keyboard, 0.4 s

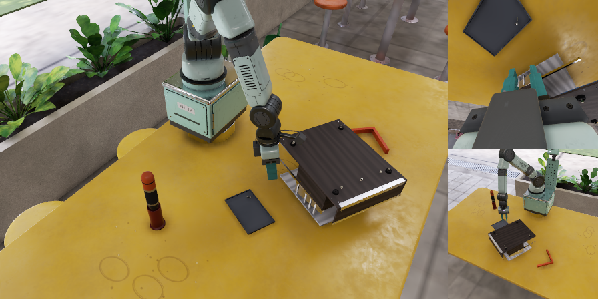R 145 784 746, 16 99 -4, 4 3 100, 26. Camera 911, 0 68 73, 100 0 0

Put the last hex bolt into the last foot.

> a35 f37 s2 k1 e10 l12
